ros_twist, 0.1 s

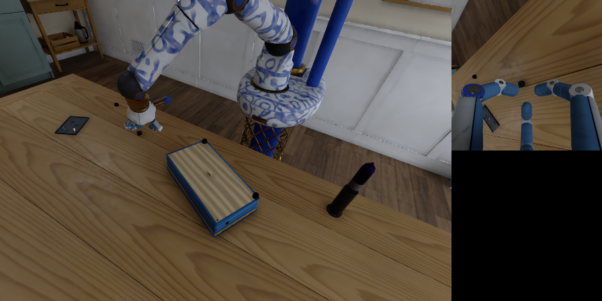R 445 -319 82, -37 -35 -86, 73 46 -50, 29, tips 0 -23 132, 20 11 133, -19 11 132. Base. Camera 890 211 577, -67 -30 -68, -48 87 9

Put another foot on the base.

twist: {linear: {x: 0.029, y: -0.095, z: -0.111}, angular: {x: -0.09, y: 0.47, z: 0.30}}
gripper: {position: 0.029}
thumb: {thumb_x: 0.000, thumb_y: 0.000, thumb_z: 0.000}
index: {index_x: 0.000, index_y: 0.000, index_z: 0.000}
middle: {middle_x: 0.000, middle_y: 0.000, middle_z: 0.000}
cmd_vel: {linear: {x: 0.000, y: 0.000}, angular: {z: 0.00}}
